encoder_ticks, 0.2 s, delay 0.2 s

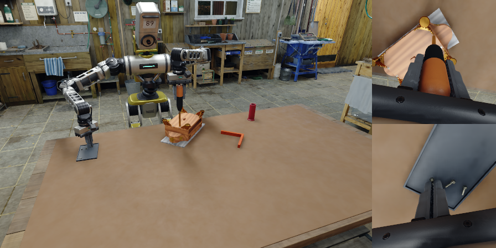R joints 53 62 -60 88 -106 86 -20, 452 -386 775, 0 0 -100, 68 -74 0, 2. L joints 107 17 -93 65 -76 99 48, 531 90 1020, 0 0 -100, 0 -100 0, 33. Torso joints 343. Base. Camera 1610 -195 1407, -86 25 -44, 29 96 0
2649,2753,1363,3050,838,3023,1815,2,3264,2242,992,2784,1183,3170,2599,33,343,0,0,2048

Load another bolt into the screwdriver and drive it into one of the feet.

2658,2759,1367,3057,844,3038,1816,0,3265,2241,993,2785,1183,3171,2601,0,343,0,0,2048
